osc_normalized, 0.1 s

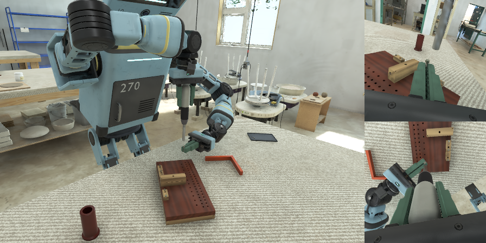R 378 1 1071, 0 1 -100, -40 -91 0, 35. L 383 9 880, 0 -100 -4, -100 0 0, 2. Base. Camera 907 -564 1303, -64 67 -37, 71 70 4

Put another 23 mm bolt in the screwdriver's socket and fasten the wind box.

[0.009, -0.002, -0.012, 0.000, 0.000, 0.000, 0.99, 0.000, 0.000, 0.000, 0.000, 0.000, 0.000, 0.90, 0.000, 0.000, 0.000]
